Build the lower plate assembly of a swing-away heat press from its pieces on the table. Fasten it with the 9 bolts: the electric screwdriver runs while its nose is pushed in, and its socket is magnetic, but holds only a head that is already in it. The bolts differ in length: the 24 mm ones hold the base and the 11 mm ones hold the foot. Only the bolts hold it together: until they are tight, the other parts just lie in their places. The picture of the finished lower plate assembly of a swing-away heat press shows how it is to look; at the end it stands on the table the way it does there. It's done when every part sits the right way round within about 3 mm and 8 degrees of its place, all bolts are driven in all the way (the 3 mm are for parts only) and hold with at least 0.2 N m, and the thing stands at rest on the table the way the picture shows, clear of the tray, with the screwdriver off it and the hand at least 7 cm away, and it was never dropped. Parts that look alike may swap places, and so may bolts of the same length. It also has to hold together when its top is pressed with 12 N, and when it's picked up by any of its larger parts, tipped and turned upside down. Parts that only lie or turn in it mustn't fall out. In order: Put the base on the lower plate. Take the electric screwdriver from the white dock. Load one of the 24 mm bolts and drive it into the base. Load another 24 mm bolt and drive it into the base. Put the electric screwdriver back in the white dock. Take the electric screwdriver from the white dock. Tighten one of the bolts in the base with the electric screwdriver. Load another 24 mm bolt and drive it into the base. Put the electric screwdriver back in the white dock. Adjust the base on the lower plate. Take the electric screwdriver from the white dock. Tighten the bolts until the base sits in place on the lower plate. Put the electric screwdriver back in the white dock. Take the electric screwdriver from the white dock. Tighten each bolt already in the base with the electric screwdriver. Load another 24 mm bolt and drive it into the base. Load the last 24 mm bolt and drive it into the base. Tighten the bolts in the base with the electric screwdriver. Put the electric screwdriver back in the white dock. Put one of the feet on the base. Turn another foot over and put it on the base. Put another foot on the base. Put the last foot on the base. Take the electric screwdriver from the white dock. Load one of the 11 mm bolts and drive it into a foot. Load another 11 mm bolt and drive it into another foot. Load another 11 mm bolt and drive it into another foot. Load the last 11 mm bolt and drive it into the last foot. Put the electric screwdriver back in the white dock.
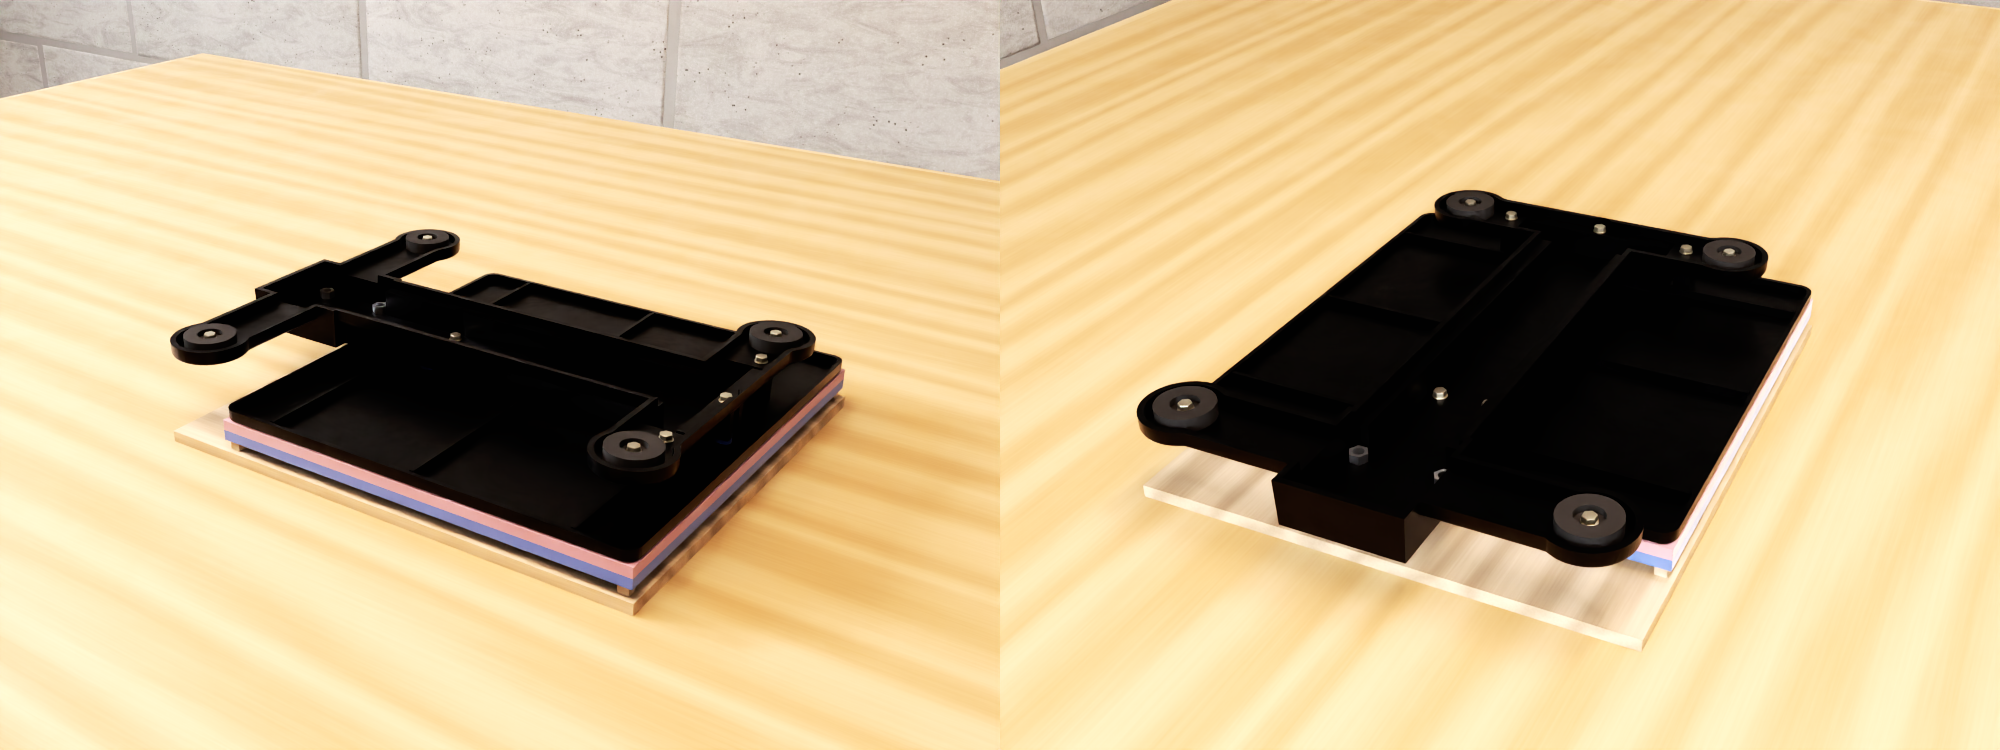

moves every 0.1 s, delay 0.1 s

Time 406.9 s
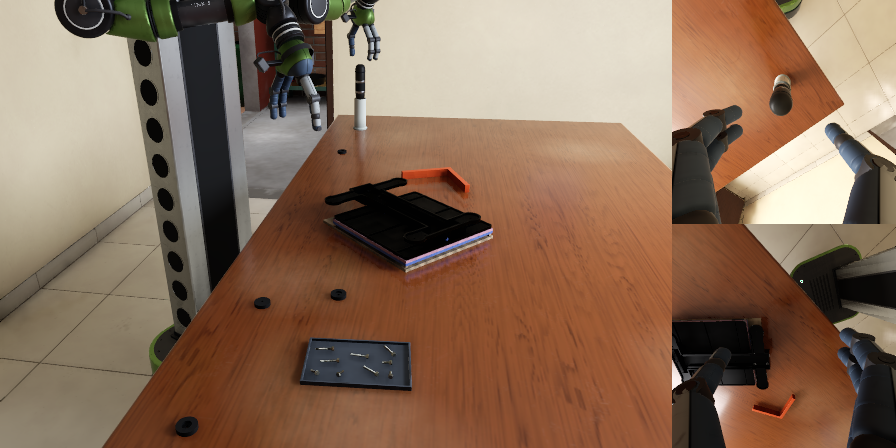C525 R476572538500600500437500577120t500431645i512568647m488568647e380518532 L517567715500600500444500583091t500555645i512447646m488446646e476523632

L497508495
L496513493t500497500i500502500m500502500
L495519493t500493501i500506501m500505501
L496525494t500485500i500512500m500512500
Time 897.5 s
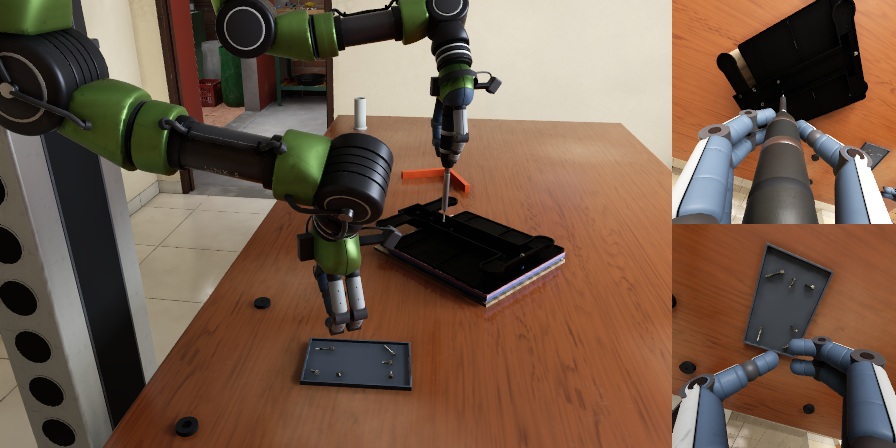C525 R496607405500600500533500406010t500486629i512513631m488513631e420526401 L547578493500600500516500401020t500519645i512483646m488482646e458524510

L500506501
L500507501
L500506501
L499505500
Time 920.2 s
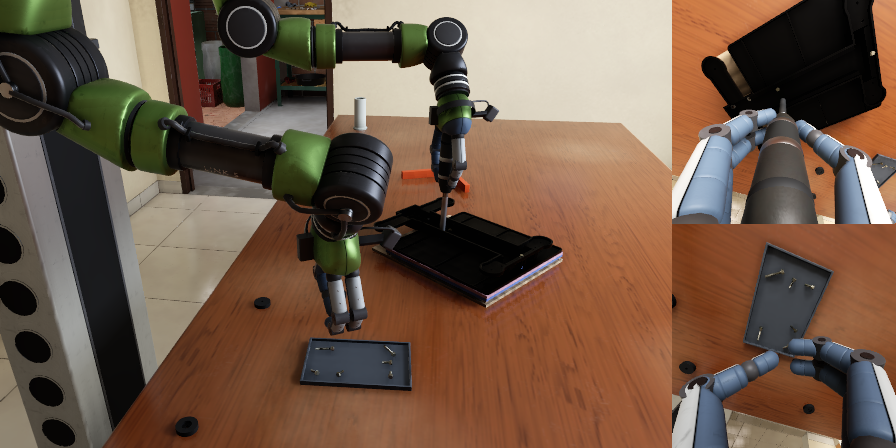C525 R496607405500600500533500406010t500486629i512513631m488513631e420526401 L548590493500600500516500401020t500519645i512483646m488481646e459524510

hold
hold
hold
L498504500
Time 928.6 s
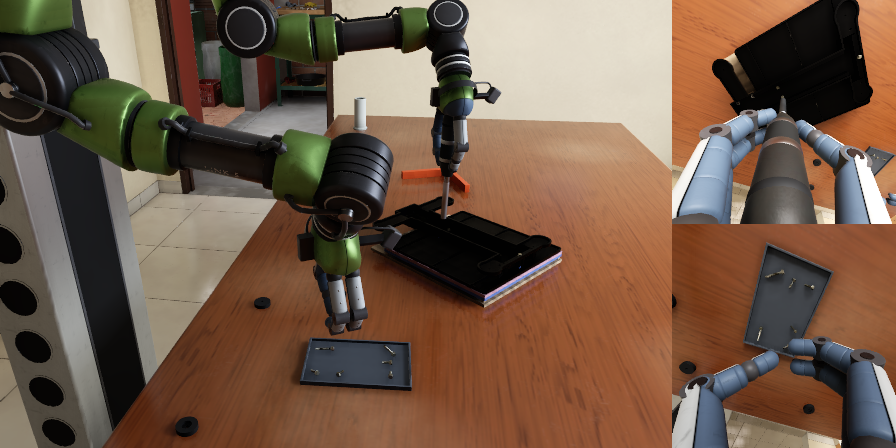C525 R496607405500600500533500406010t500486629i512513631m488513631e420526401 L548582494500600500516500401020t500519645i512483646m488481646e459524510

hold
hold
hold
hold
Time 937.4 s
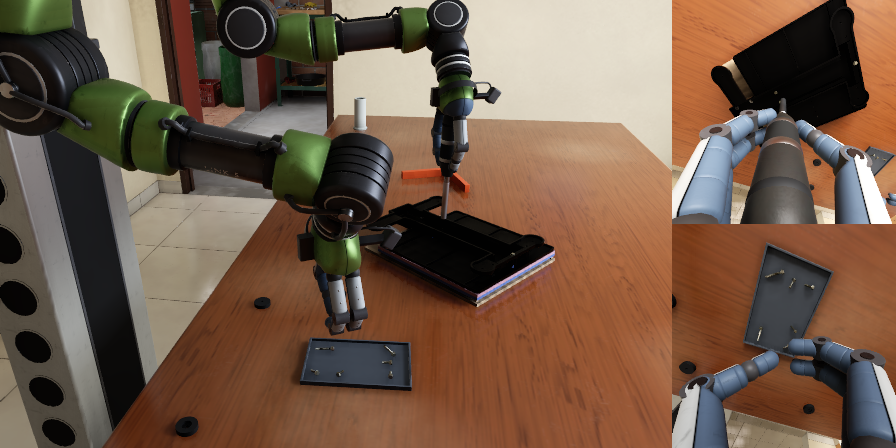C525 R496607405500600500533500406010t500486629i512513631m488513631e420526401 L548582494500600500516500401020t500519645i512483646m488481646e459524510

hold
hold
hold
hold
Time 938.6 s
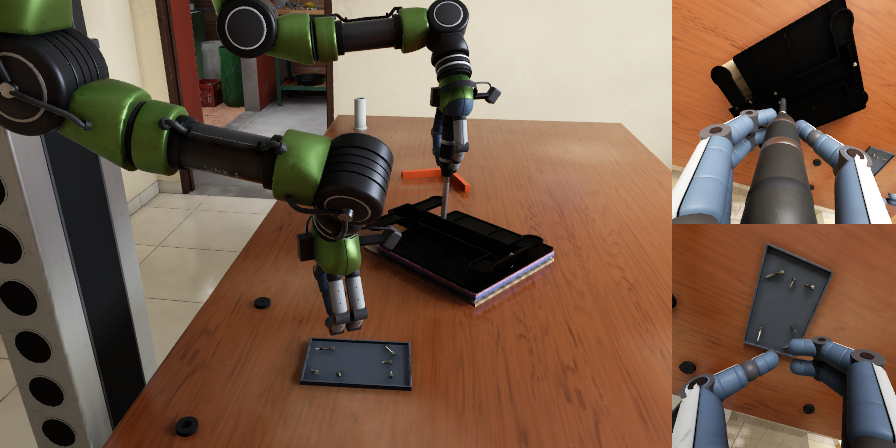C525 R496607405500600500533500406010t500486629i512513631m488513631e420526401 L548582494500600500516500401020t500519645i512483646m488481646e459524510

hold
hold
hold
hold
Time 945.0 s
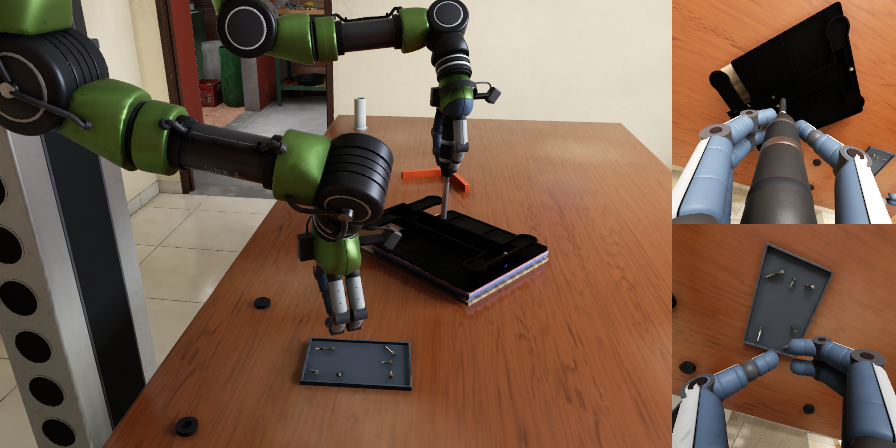C525 R496607405500600500533500406010t500486629i512513631m488513631e420526401 L548582494500600500516500401020t500519645i512483646m488481646e459524510

hold
hold
hold
hold
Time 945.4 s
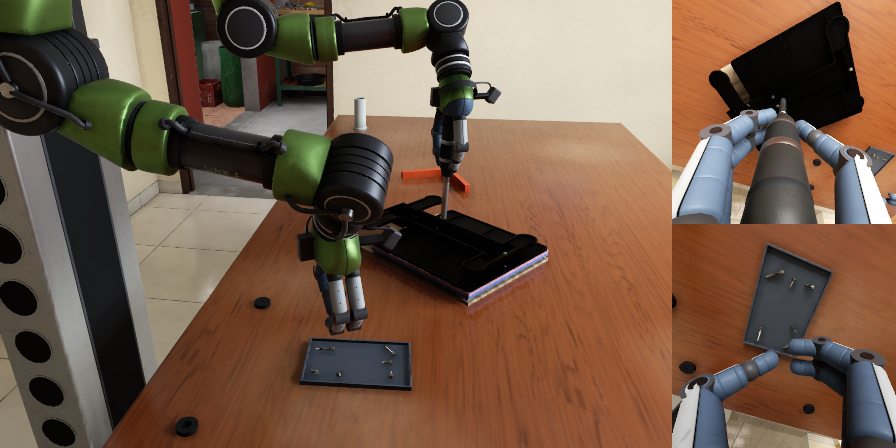C525 R496607405500600500533500406010t500486629i512513631m488513631e420526401 L548582494500600500516500401020t500519645i512483646m488481646e459524510

hold
hold
hold
hold
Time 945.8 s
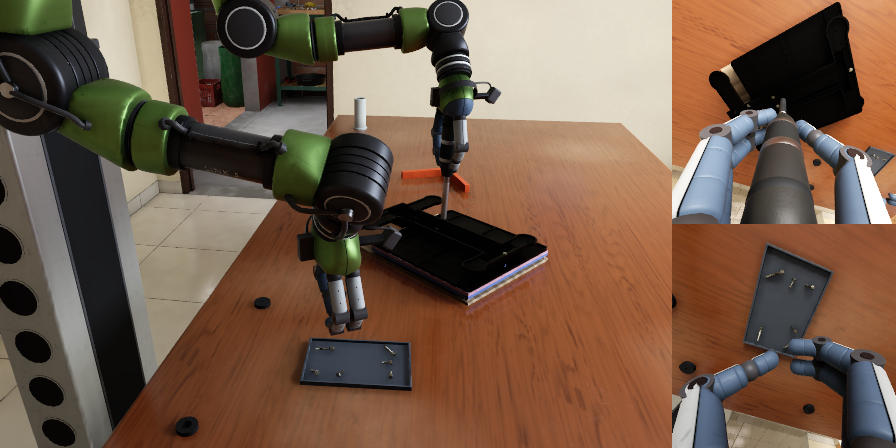C525 R496607405500600500533500406010t500486629i512513631m488513631e420526401 L548582494500600500516500401020t500519645i512483646m488481646e459524510

hold
hold
hold
hold
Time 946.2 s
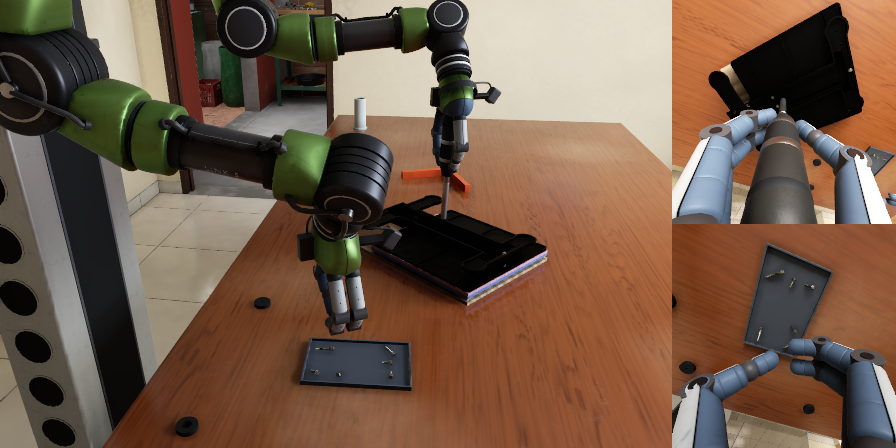C525 R496607405500600500533500406010t500486629i512513631m488513631e420526401 L548582494500600500516500401020t500519645i512483646m488481646e459524510

hold
hold
hold
hold
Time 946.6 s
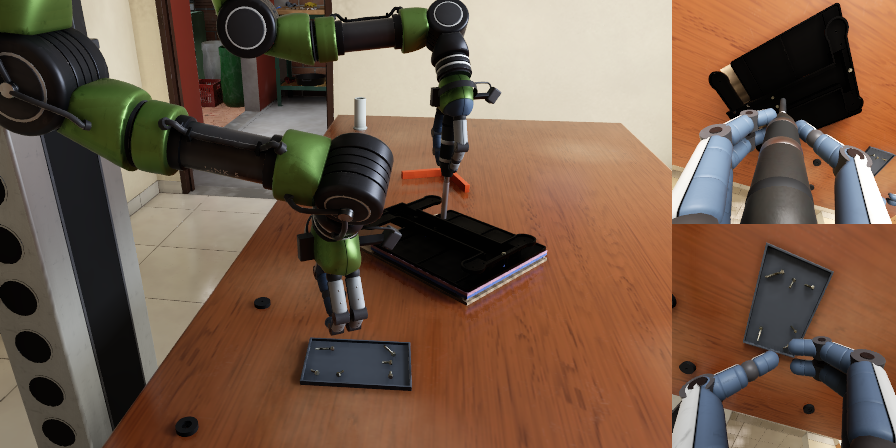C525 R496607405500600500533500406010t500486629i512513631m488513631e420526401 L548582494500600500516500401020t500519645i512483646m488481646e459524510

hold
hold
hold
hold
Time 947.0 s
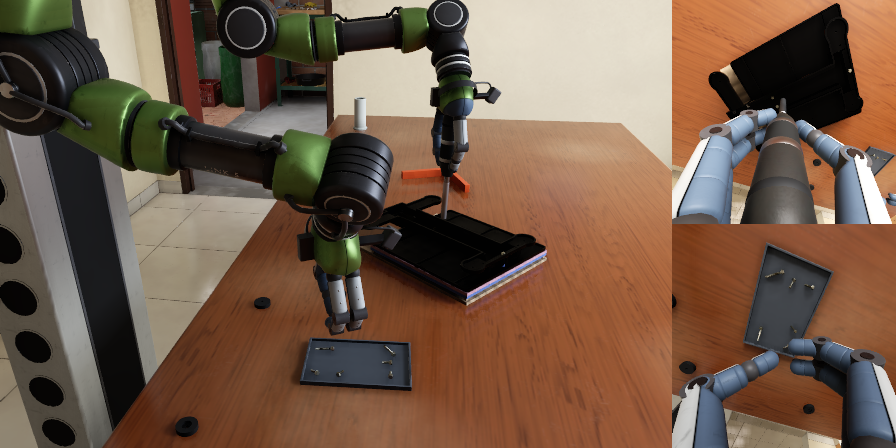C525 R496607405500600500533500406010t500486629i512513631m488513631e420526401 L548582494500600500516500401020t500519645i512483646m488481646e459524510

hold
hold
hold
hold
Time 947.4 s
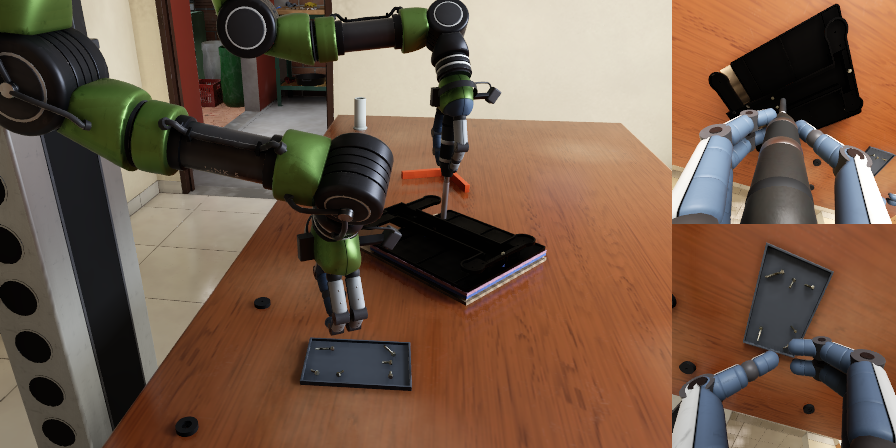C525 R496607405500600500533500406010t500486629i512513631m488513631e420526401 L548582494500600500516500401020t500519645i512483646m488481646e459524510

hold
hold
hold
hold
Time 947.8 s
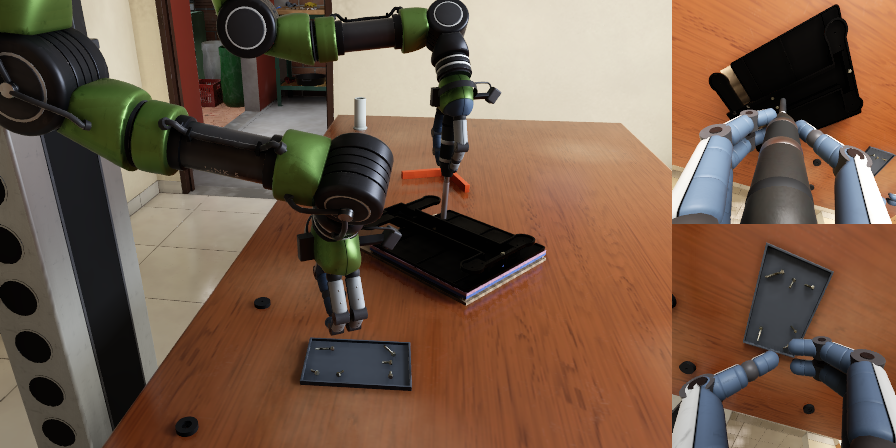C525 R496607405500600500533500406010t500486629i512513631m488513631e420526401 L548582494500600500516500401020t500519645i512483646m488481646e459524510

hold
hold
hold
hold
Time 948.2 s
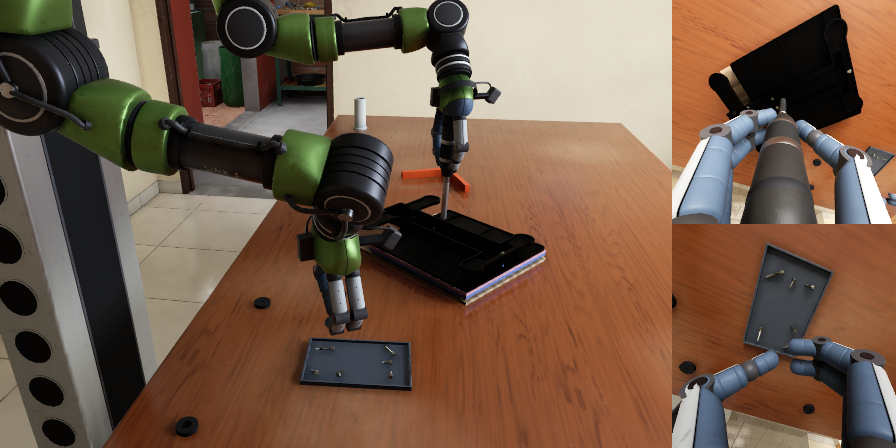C525 R496607405500600500533500406010t500486629i512513631m488513631e420526401 L548582494500600500516500401020t500519645i512483646m488481646e459524510

hold
hold
hold
hold
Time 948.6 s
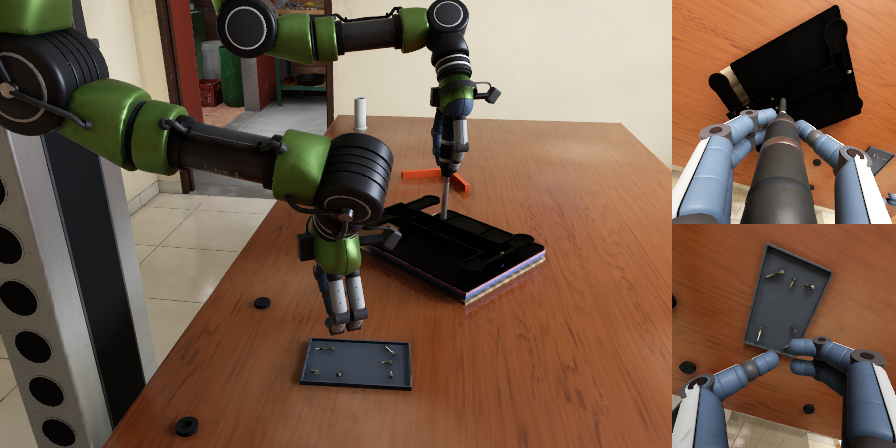C525 R496607405500600500533500406010t500486629i512513631m488513631e420526401 L548582494500600500516500401020t500519645i512483646m488481646e459524510

hold
hold
hold
hold
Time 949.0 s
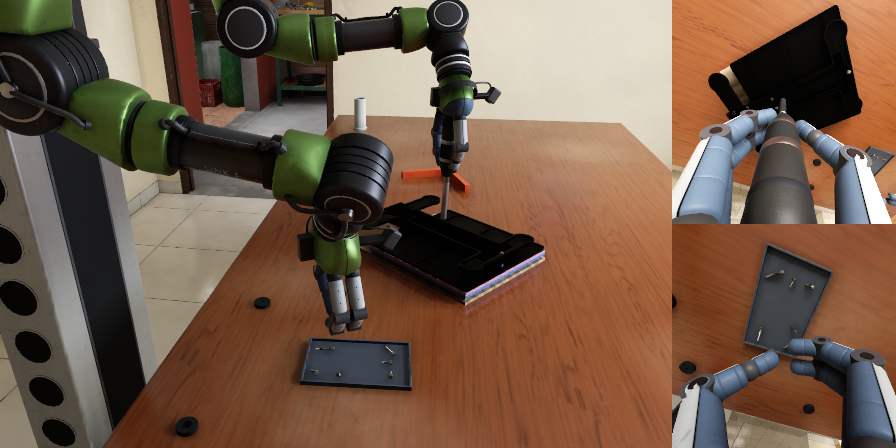C525 R496607405500600500533500406010t500486629i512513631m488513631e420526401 L548582494500600500516500401020t500519645i512483646m488481646e459524510

hold
hold
hold
hold
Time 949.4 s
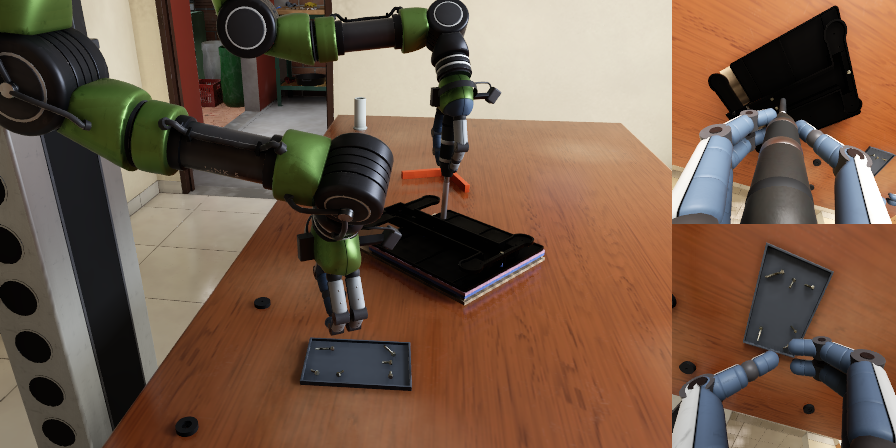C525 R496607405500600500533500406010t500486629i512513631m488513631e420526401 L548582494500600500516500401020t500519645i512483646m488481646e459524510

hold
hold
hold
hold
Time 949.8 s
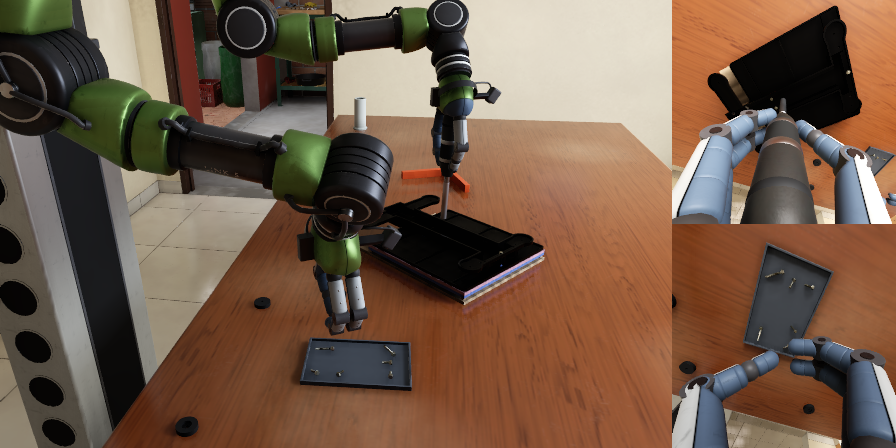C525 R496607405500600500533500406010t500486629i512513631m488513631e420526401 L548582494500600500516500401020t500519645i512483646m488481646e459524510

hold
hold
hold
hold
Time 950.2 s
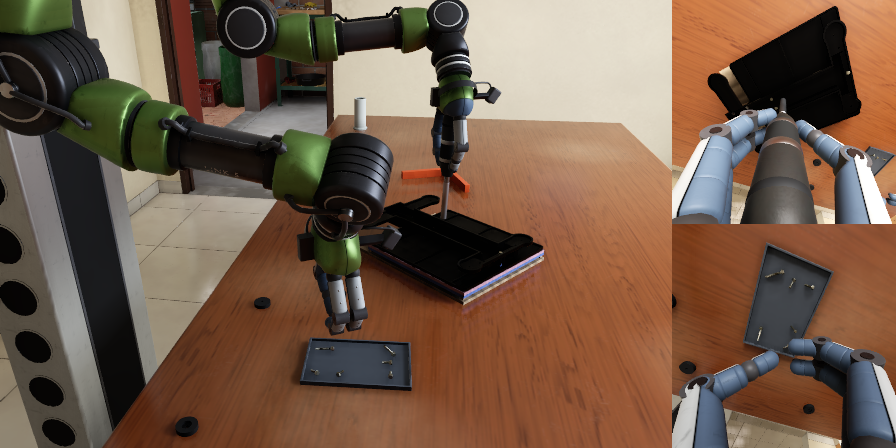C525 R496607405500600500533500406010t500486629i512513631m488513631e420526401 L548582494500600500516500401020t500519645i512483646m488481646e459524510

hold
hold
hold
hold
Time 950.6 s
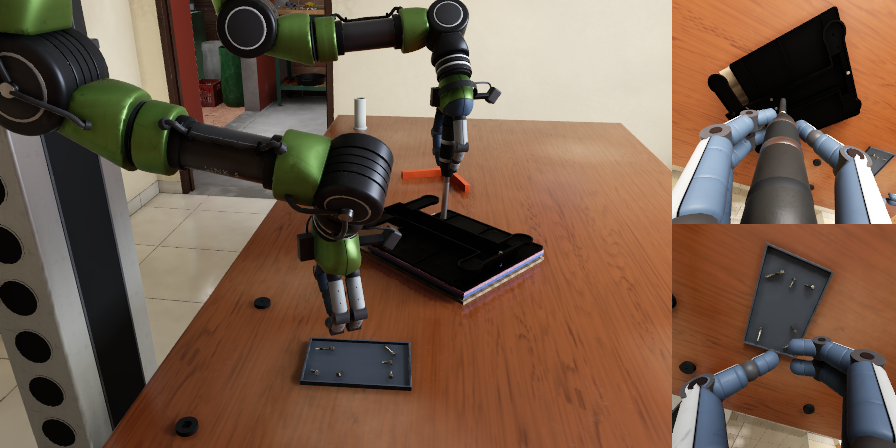C525 R496607405500600500533500406010t500486629i512513631m488513631e420526401 L548582494500600500516500401020t500519645i512483646m488481646e459524510

hold
hold
hold
hold
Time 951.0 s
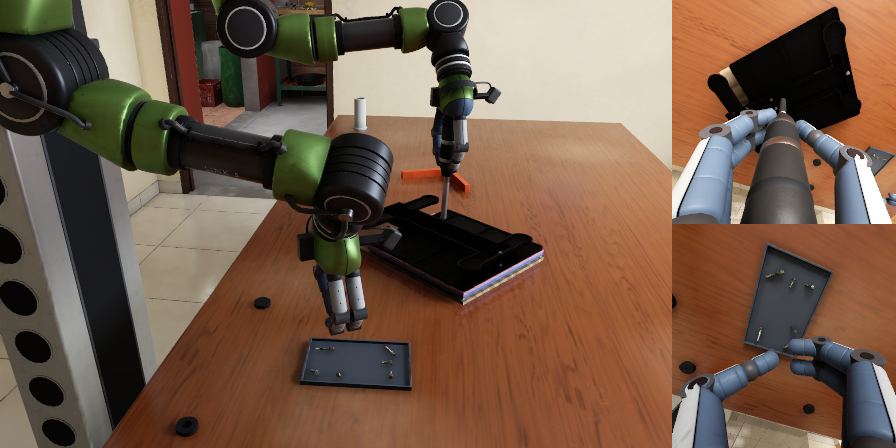C525 R496607405500600500533500406010t500486629i512513631m488513631e420526401 L548582494500600500516500401020t500519645i512483646m488481646e459524510

hold
hold
hold
hold
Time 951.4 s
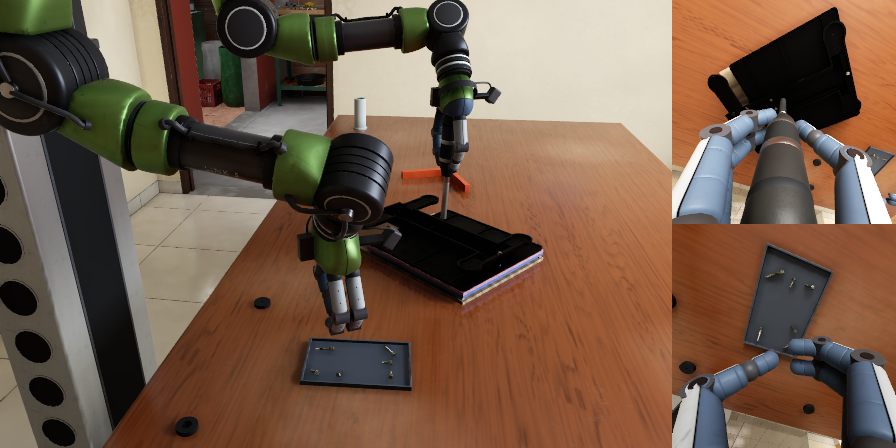C525 R496607405500600500533500406010t500486629i512513631m488513631e420526401 L548582494500600500516500401020t500519645i512483646m488481646e459524510

hold
hold
hold
hold
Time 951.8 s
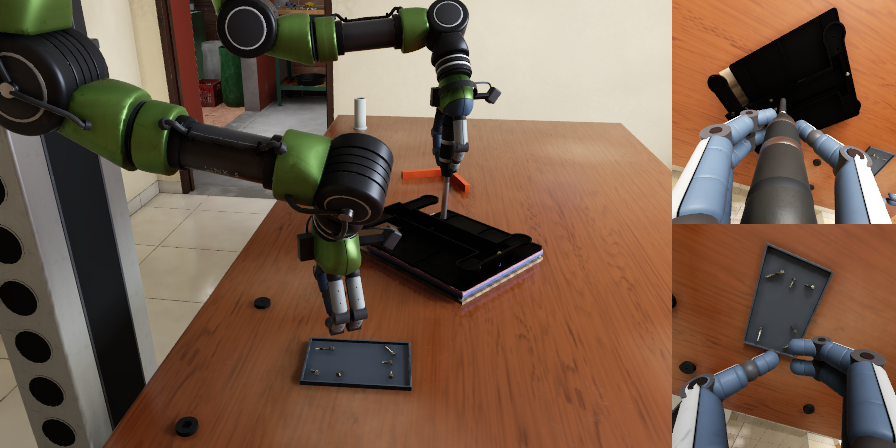C525 R496607405500600500533500406010t500486629i512513631m488513631e420526401 L548582494500600500516500401020t500519645i512483646m488481646e459524510

hold
hold
hold
hold
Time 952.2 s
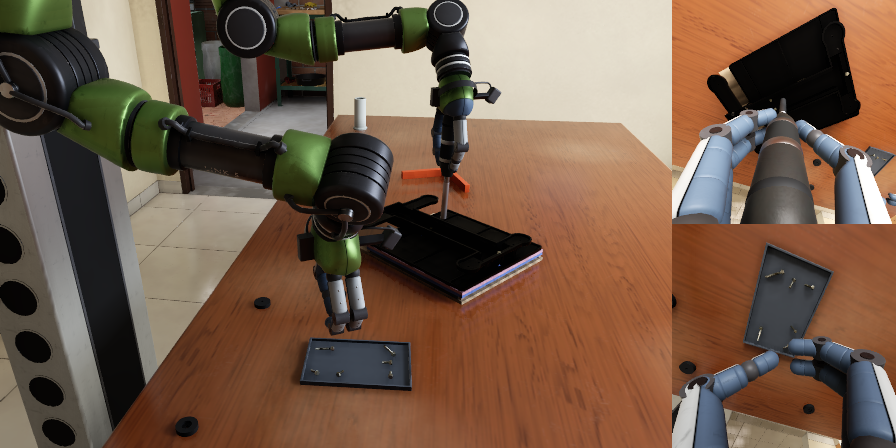C525 R496607405500600500533500406010t500486629i512513631m488513631e420526401 L548582494500600500516500401020t500519645i512483646m488481646e459524510

hold
hold
hold
hold
